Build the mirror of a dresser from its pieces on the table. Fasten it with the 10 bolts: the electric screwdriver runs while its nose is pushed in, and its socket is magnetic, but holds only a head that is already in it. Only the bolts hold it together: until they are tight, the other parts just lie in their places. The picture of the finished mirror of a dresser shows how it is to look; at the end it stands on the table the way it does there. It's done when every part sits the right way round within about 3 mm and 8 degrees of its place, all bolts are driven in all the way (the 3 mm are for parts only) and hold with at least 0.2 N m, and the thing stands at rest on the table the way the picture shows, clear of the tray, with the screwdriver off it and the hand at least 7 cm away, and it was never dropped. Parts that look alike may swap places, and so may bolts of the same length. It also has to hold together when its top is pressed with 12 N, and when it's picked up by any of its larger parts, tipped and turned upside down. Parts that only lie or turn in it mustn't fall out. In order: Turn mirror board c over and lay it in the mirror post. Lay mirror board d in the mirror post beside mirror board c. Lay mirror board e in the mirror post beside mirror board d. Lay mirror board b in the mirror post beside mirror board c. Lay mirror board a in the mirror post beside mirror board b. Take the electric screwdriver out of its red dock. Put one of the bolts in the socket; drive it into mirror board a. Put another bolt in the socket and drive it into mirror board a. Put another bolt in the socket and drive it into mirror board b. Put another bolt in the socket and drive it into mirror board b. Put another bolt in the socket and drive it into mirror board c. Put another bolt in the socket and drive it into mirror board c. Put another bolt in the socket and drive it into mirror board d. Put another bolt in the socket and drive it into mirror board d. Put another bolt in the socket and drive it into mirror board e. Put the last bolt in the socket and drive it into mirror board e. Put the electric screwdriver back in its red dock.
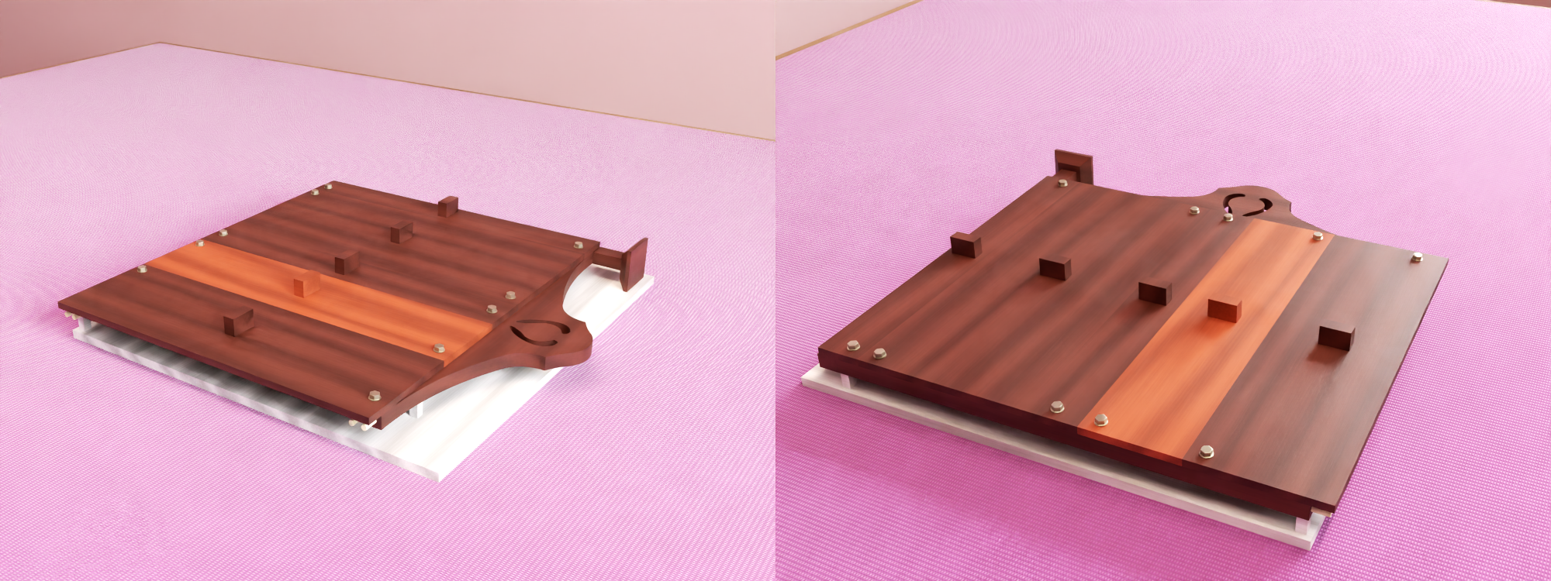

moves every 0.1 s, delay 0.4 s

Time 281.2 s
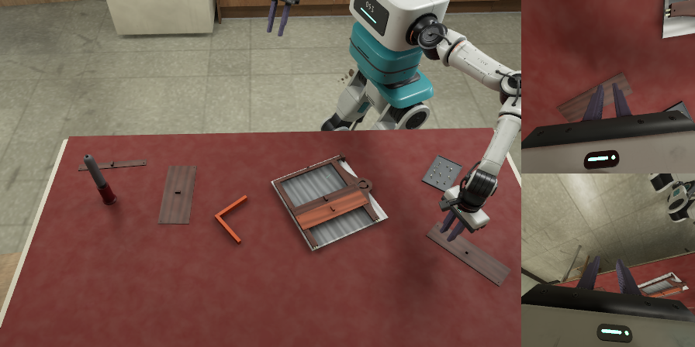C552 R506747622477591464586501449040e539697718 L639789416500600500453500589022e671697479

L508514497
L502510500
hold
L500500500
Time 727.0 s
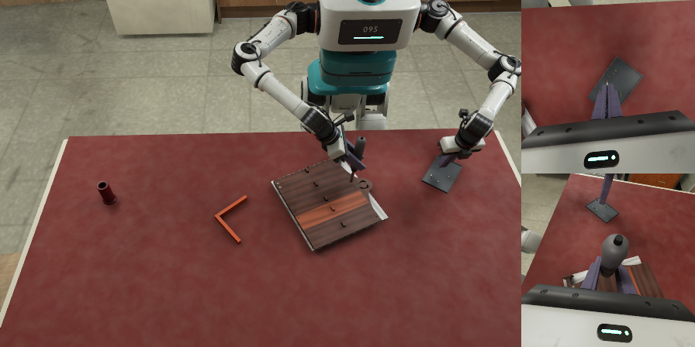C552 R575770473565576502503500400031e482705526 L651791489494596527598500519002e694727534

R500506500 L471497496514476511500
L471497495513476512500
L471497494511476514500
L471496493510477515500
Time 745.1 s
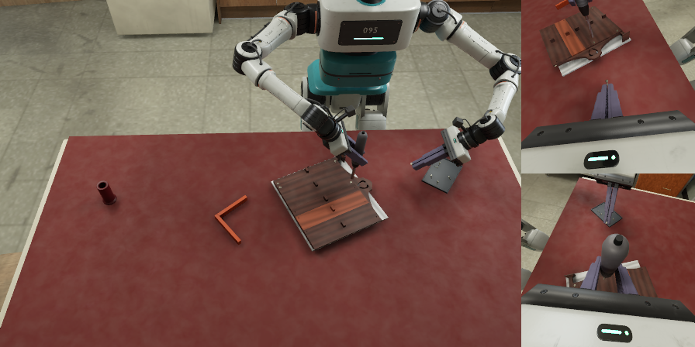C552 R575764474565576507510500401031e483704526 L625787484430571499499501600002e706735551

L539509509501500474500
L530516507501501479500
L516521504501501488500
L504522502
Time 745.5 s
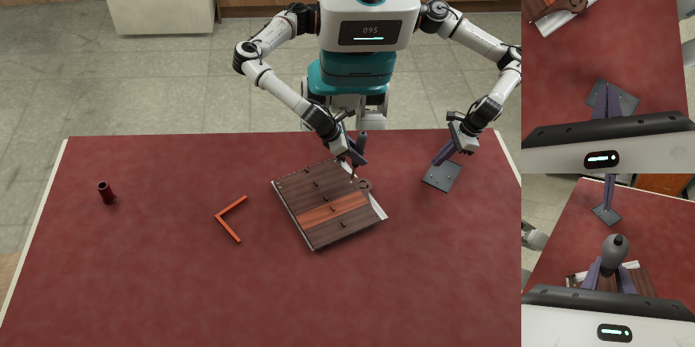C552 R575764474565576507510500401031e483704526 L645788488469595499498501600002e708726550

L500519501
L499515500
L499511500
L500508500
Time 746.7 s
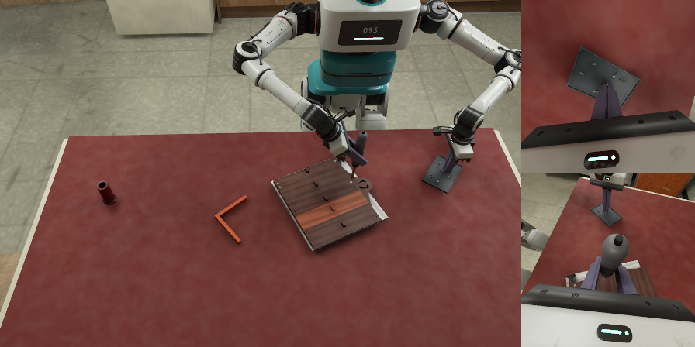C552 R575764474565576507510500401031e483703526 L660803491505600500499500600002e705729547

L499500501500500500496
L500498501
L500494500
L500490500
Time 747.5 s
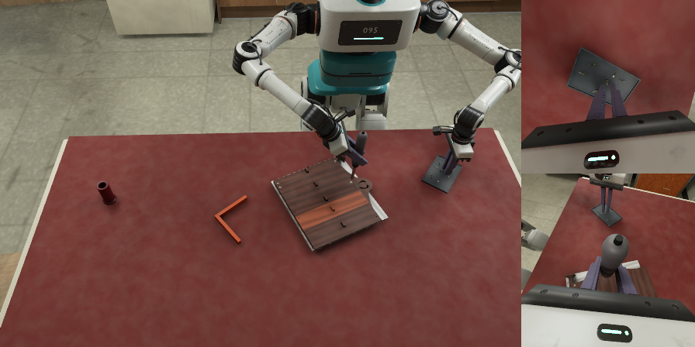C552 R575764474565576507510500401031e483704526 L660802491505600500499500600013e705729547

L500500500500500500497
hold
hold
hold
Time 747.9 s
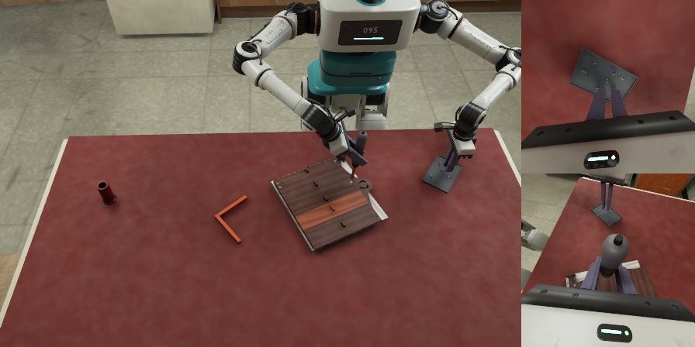C552 R575764474565576507510500401031e483704526 L660799491505600500499500600012e706728547

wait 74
L498500500
L496500500
hold
hold
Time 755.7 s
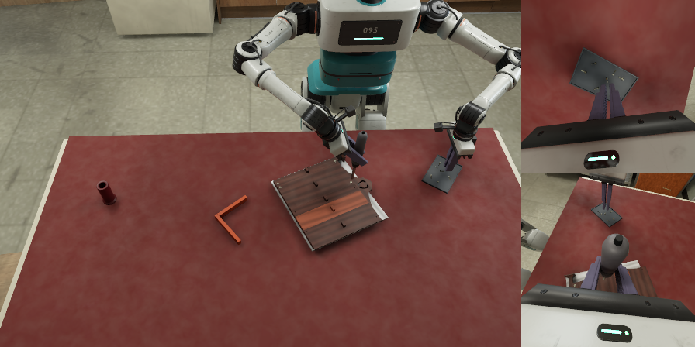C552 R575764474565576507510500401031e483703526 L660799491505600500499500600008e706728547

hold
hold
hold
hold
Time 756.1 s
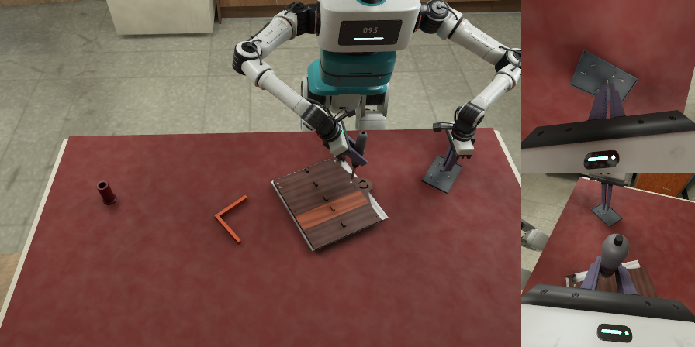C552 R575764474565576507510500401031e483703526 L659799491505600500499500600008e705728547

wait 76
L500504500e500498500
L499508500
L499510500
L500509500
L500506500
L500504500
hold
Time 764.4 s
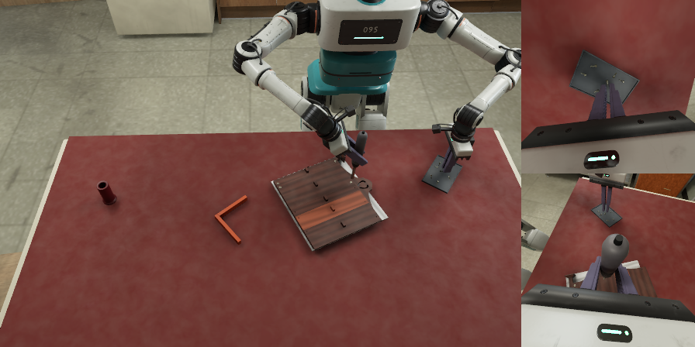C552 R575764474565576507510500401031e483703526 L659800491505600500499500600008e705728546

L500501500
L500501500500501500497
hold
L500501500500500500500
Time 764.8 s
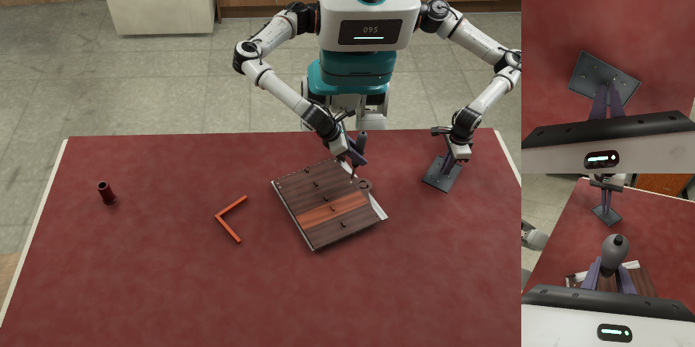C552 R575764474565576507510500401031e483703526 L659804491505600500499500600008e705729546

L500501500500500500497
hold
hold
L500501501500500500506
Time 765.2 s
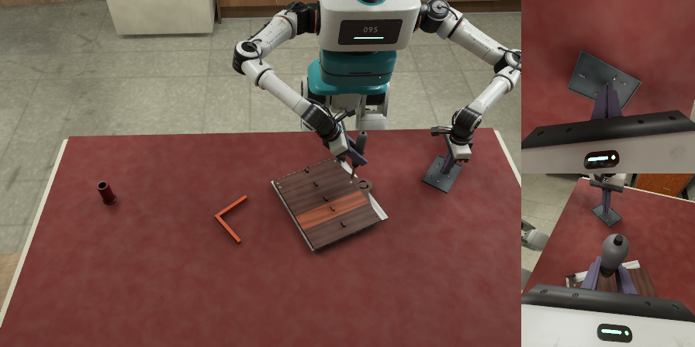C552 R575764474565576507510500401031e483703526 L659804491505600500500500600002e705729546

hold
hold
hold
hold
hold
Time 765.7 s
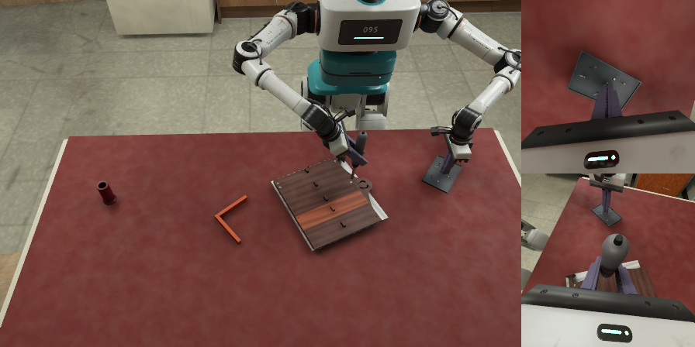C552 R575764474565576507510500401031e483703526 L659804491505600500500500600002e705729546

hold
hold
hold
hold
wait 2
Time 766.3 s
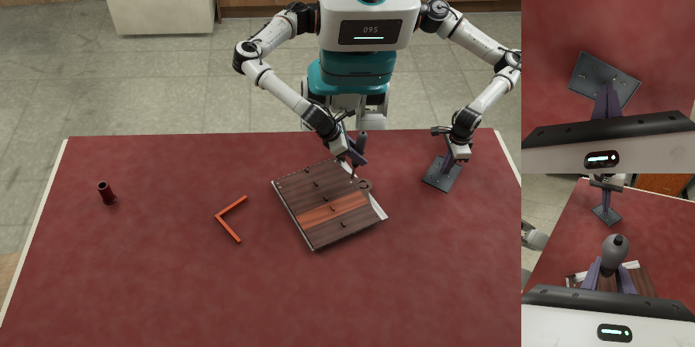C552 R575764474565576507510500401031e483703526 L659804491505600500500500600002e705729547

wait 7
L501500500
L501496500
L500489500
L498479499500500501500
L496473499500500503500
L484477497500500511500
L470485493500500520500
L461492492500499526500
L457496492500499529500
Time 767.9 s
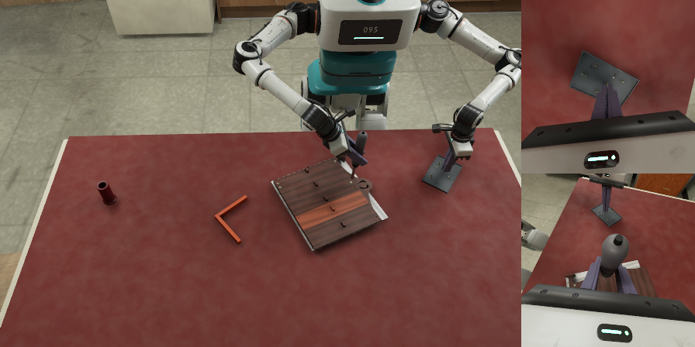C552 R575764474565576507510500401031e483703526 L659800491505600500500500600002e705727547

L456497492500500531500
L456495491500500531500
L457494490499500530500
L458493490499499530500
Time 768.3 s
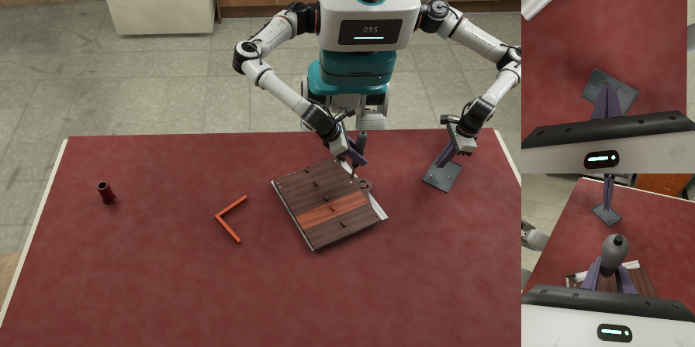C552 R575764474565576507510500401031e483703526 L647791488478598500499500600002e706727548

L459493491500499530500
L461492491500500530500
L465492491499500527500
L469493493499499524500
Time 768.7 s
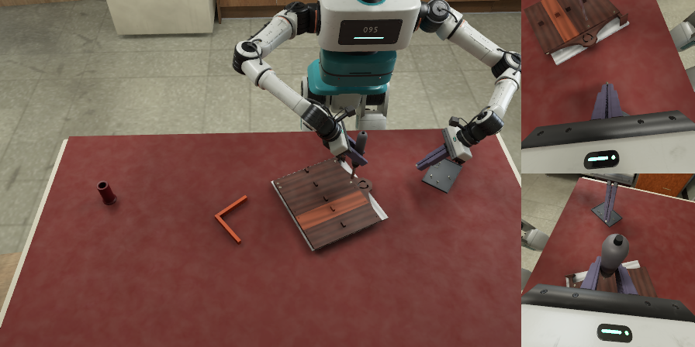C552 R575764474565576507510500401031e483703526 L628790484437578500500500600002e705735550

L477495495500499518500
L485497496500499512500
hold
L498500500500500502500
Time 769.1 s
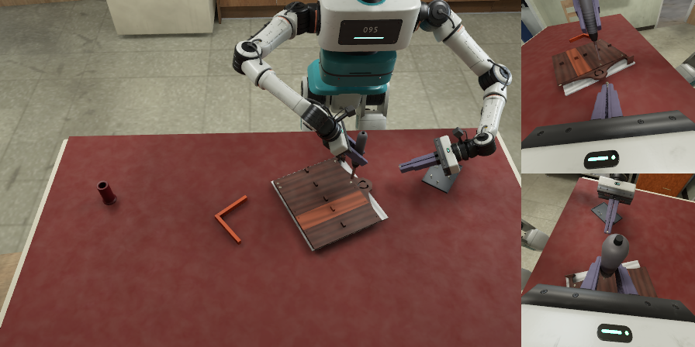C552 R575764474565576507510500401031e483703526 L611786480410543499499500600002e698748550

hold
hold
hold
hold
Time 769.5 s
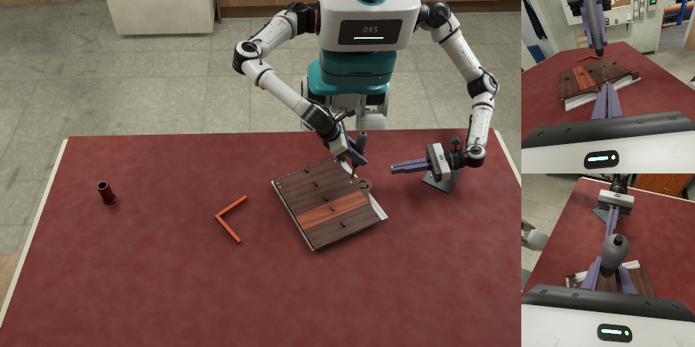C552 R575764474565576507510500401031e483703526 L604785478403524498498500600002e692755549

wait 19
R500497501
R502492501
R505486501
R512480501500501500500
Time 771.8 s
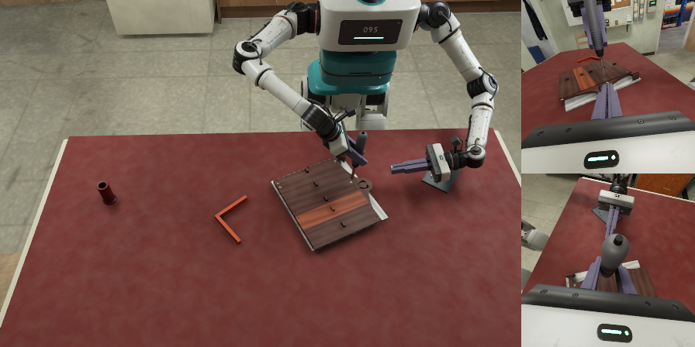C552 R575764474565576507510500401031e483703526 L604785478403524498498500600002e691755549

R520477501500502500500
R530479502500505500500
R538483502500507500500
R541487503499508500500
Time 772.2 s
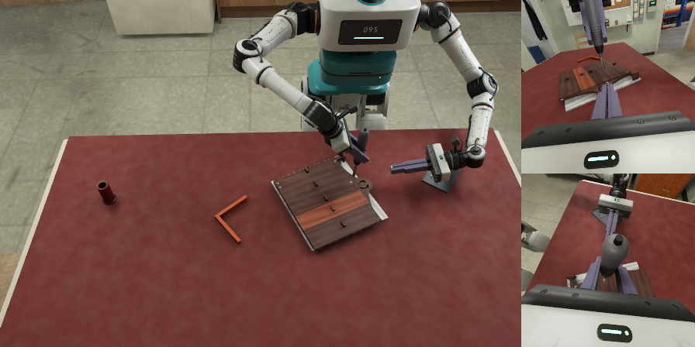C552 R576761474565576507510500401031e483702526 L603785478403524498498500600002e691755549

R540490504499508499500e523481494
R534493504500506499500
R527495502500504500500
R519498501
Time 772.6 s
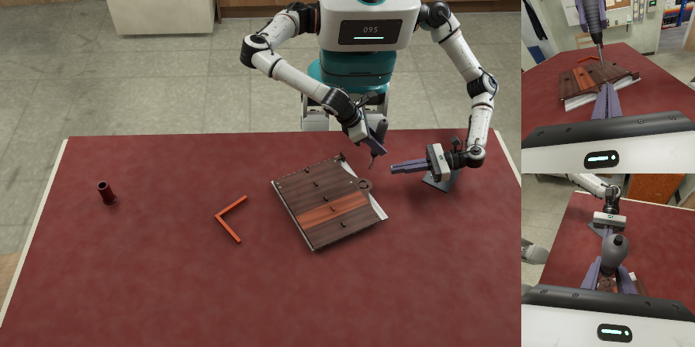C552 R591752475565576501502500400031e489696523 L603785478403524498498500600002e691755549

R512500502
R505500501
hold
hold
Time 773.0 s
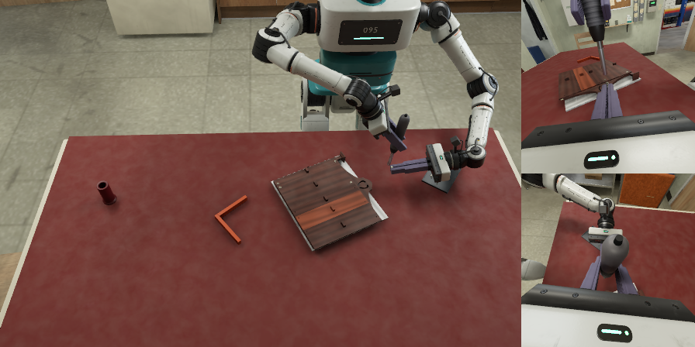C552 R605750476565576496494500400031e499689521 L604785478403524498498500600002e691756549

hold
hold
hold
hold
hold
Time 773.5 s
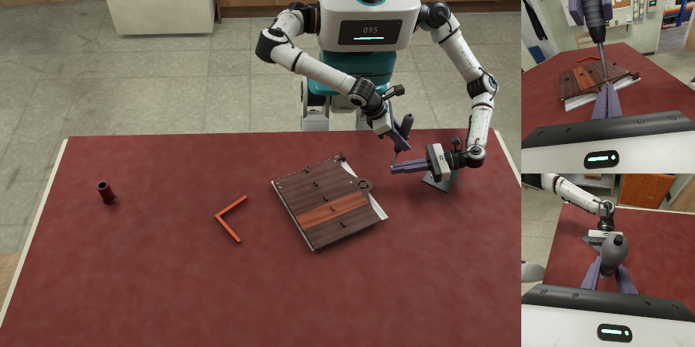C552 R608750477565576496494500400031e502688520 L604785478403524498498500600002e691756549

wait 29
R500501501
R501502501
R501502500
R500502500 L500499500
R500503501
R500503501
R500502500
R499501500
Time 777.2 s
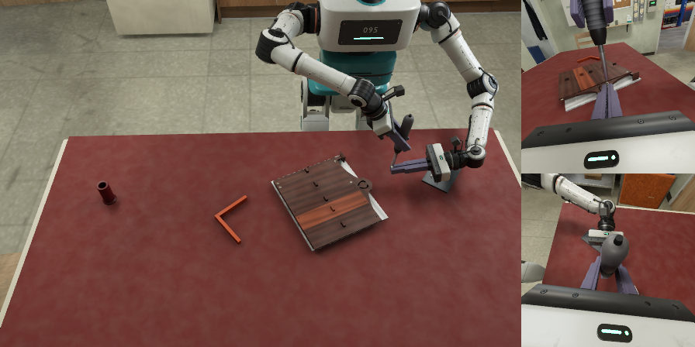C552 R608751477565576496494500400031e502689520 L604785478403524498498500600002e691756549

R499501500
hold
R500500500
R500500500
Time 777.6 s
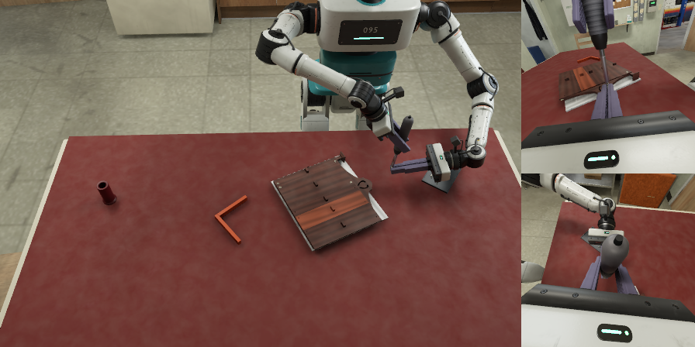C552 R608752477565576496494500400031e502689520 L604785478403524498498500600002e692755549

R500501500
hold
hold
hold
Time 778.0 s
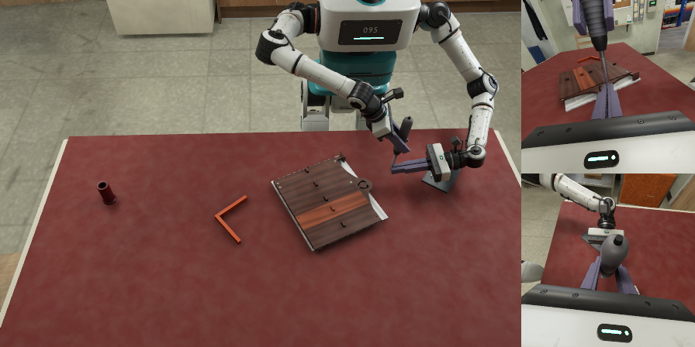C552 R608753477565576495494500400031e502690520 L604785478403524498498500600002e692755549

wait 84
L500500501500500500515
L500500501500500500507
L500500500
Le502497498
hold
hold
R497499500 L503499501500500499500
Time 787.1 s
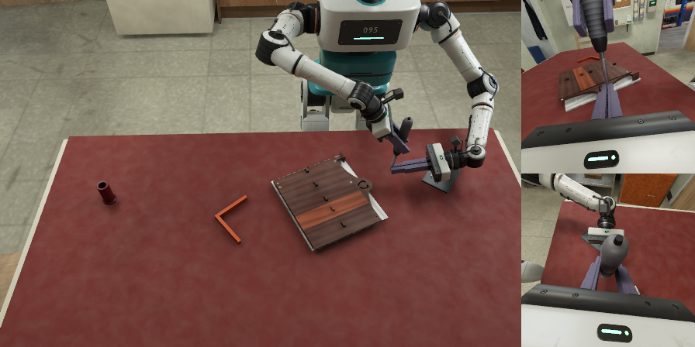C552 R608754477565576496494500400031e502690519 L604785478403524498498500600002e692755549

R490498500 L510498501500501499500
R481498498 L515498502499506496500
R472499492500501500500 L515500503499513490500
R464500486500502500500 L514503504498519484500
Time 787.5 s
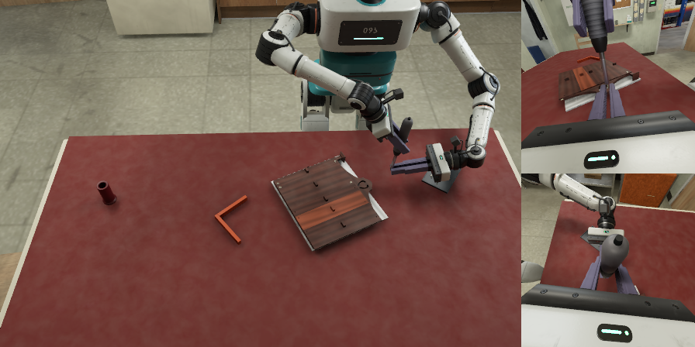C552 R608754477565576496494500400031e502690520 L603785478403524498498500600008e692755549

R458501483500502500500 L516504505497522482500
R456501481500503500500 L518504505495523481500
R456501480500503500500 L518504504493524481500
R456501481500502500500 L519503504491524482500
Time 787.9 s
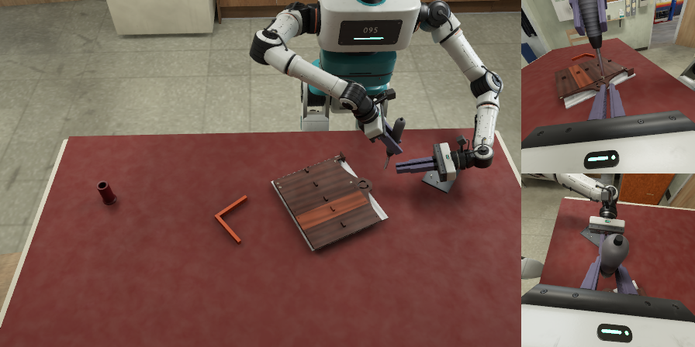C552 R600753475565576495493499400031e496691521 L609784479405531507508501600008e692751545

R456501481500503500500 L519503503490524483500
R456501481500503500500 L520503502489524484500
R455502481500503500500 L520503500487524485500
R455502481500503500500 L520503499485524486500
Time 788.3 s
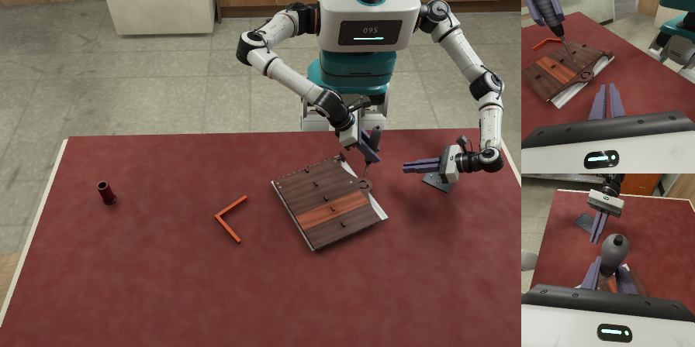C552 R581754467565576492489499401031e485695526 L617786481425557534542501591008e683739531

R455502481500503501500 L519503498484524488500
R455501480500503501500 L519502497484524489500
R456501480500503500500 L518501497483524491500
R456502481 L517501496482524493500
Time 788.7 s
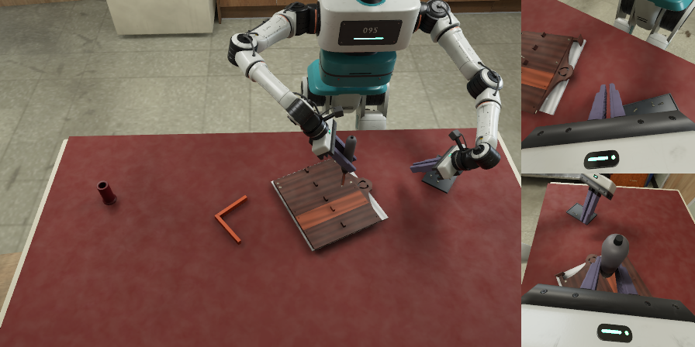C552 R564755459565576490486500401031e478699529 L625787482452576544568501573008e676730524

R457502481500502500500 L517501495482523495500
R464506484500503501500 L516501494482523496500
R476514489 L514499494481524498500
R487518494 L513498494481524500500
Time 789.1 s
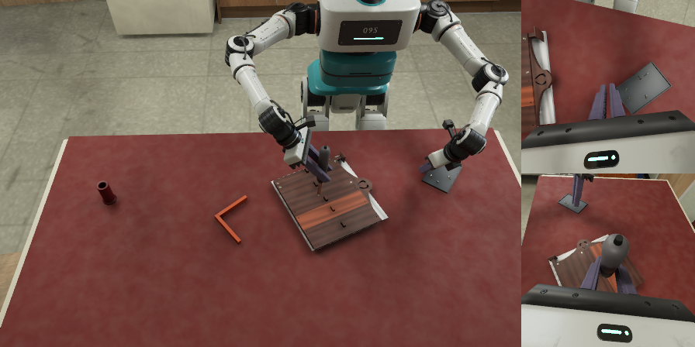C552 R541756449564576488481500402031e476702530 L634788480486593533592501538008e679725524

R495517497 L513499494481523502500
R500511499 L512500495482523504500
R501504500 L511501496483522505500
R500500501 L508507496485519505500
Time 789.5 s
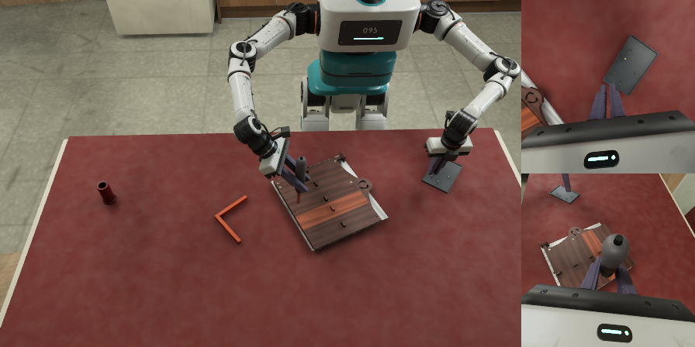C552 R526760442564576486478500402031e479706528 L641788477499600507600501502008e690723530

L505518498490513504500
L503523499495507503500
L501521500
L501514500
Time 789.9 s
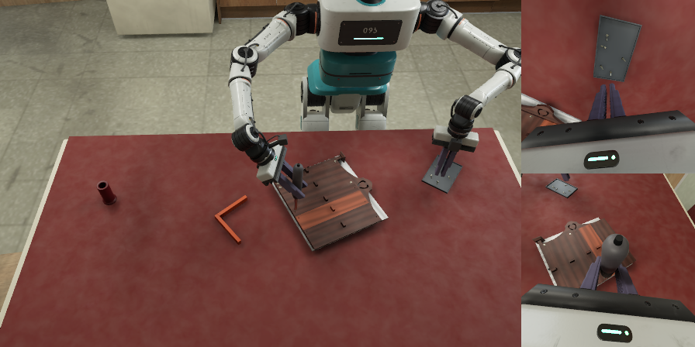C552 R525765441564576486478500402031e480709527 L646788475492598480594500467008e703723543

L500506500
hold
hold
hold
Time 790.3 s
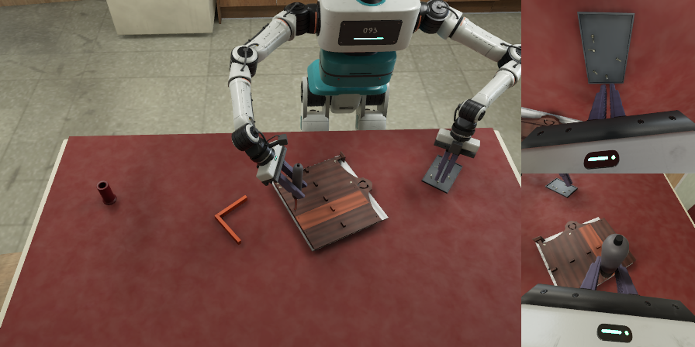C552 R525765442563576485478500402031e480709527 L647796474485595471589501454008e708727550

hold
hold
hold
hold
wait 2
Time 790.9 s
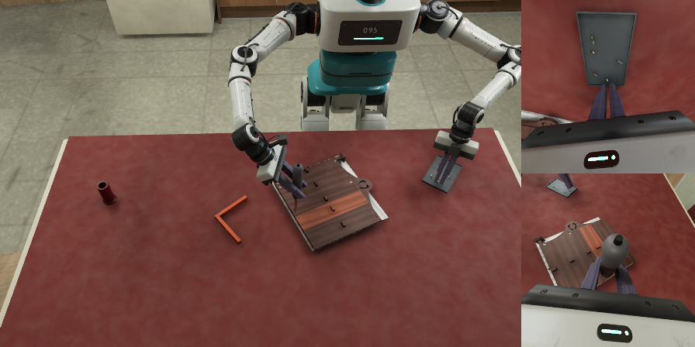C552 R525765442563576485478500402031e480709527 L647798474485595471589501455008e708727550

hold
hold
hold
hold
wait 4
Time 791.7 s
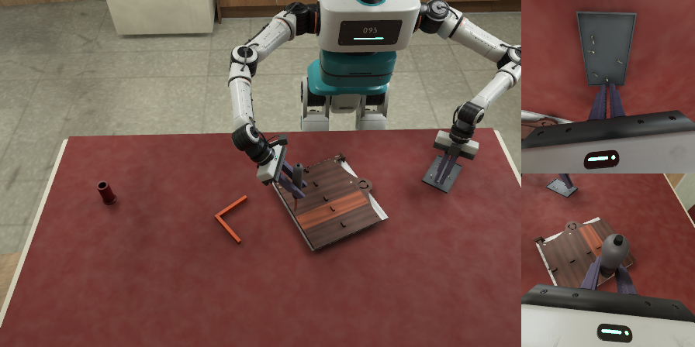C552 R525765442563576486478500402031e480709527 L647798474485595471589501455008e707727550

hold
hold
hold
hold
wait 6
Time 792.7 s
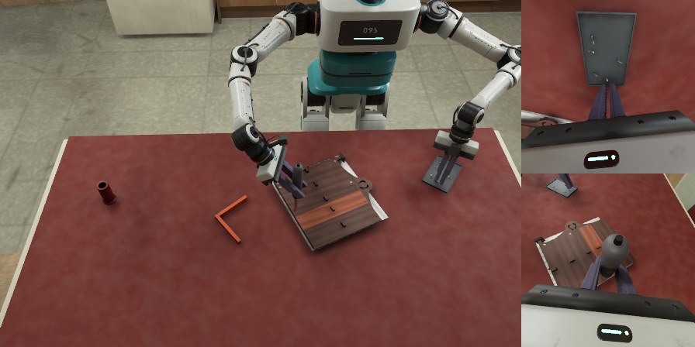C552 R525765442563576486478500402031e480709527 L647798474485595472589501455008e707727550

hold
hold
hold
hold
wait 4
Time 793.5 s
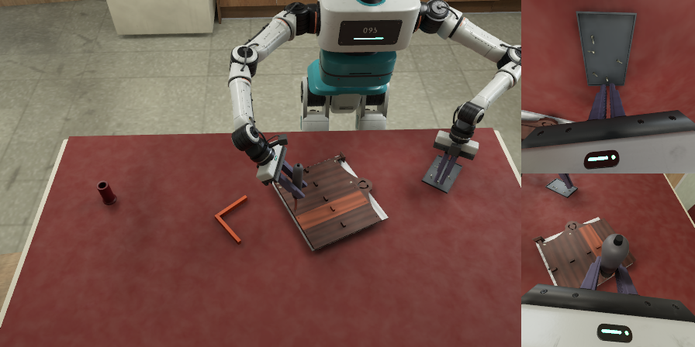C552 R525765442563576486478500402031e480709527 L647798474485595472589501455008e707727550

hold
hold
hold
hold
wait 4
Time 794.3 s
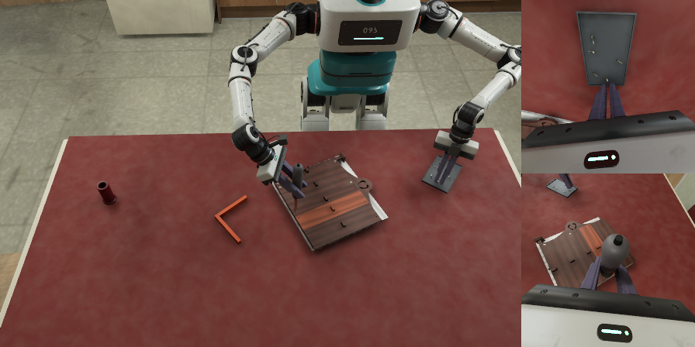C552 R525765442563576486478500402031e480709527 L647798474485595472589501455008e707727550

hold
hold
hold
hold
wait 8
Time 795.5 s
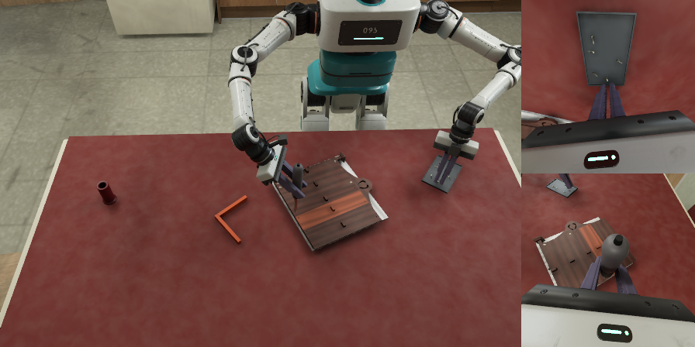C552 R525765442563576486478500402031e480709527 L647798474485595472589501455008e707727550

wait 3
R500499500 L500502500
R500500500 L500506501500501500500
L499509501500502500500
R500501500 L500509500
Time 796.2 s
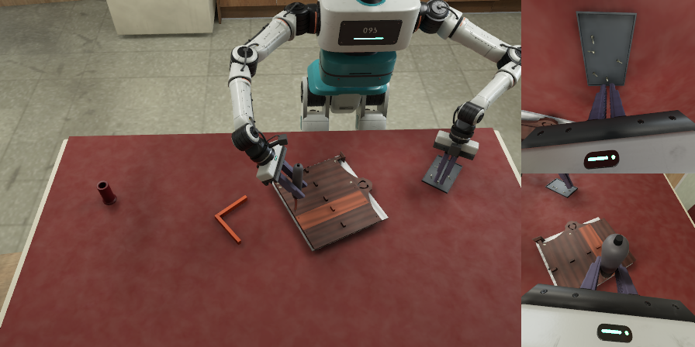C552 R525765442563576486478500402031e480709527 L647798474485595472589501455008e707727550

R500501500 L500508500
R500501500 L500506500
R500501500 L500504500
R500501500
